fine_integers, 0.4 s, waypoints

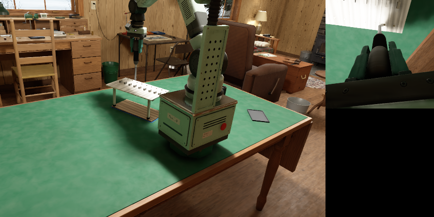R 518 -24 1077, 0 0 -100, 79 61 0, 34. Camera -661 738 1392, 69 -58 -42, -61 -79 8
51780,-2434,107724,13909,28124,-42,3426

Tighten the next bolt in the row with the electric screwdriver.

52119,-2108,107777,13916,28142,-38,0
